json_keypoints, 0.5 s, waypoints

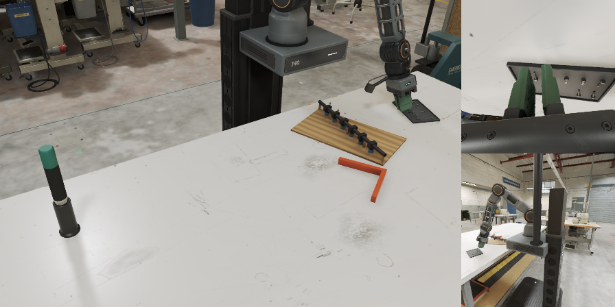R 492 173 40, 31 17 -94, -92 32 -24, 12. Base. Camera 1317 -970 732, -71 41 -57, 50 86 -1
{"arm": {"points": [455.4, 152.3, 152.4, 507.1, 167.7, 44.0, 477.7, 177.9, 36.2]}, "base": [0.0, 0.0, 0.000]}

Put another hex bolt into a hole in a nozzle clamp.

{"arm": {"points": [443.3, 176.4, 142.2, 476.7, 224.4, 36.2, 446.4, 234.7, 36.1]}}
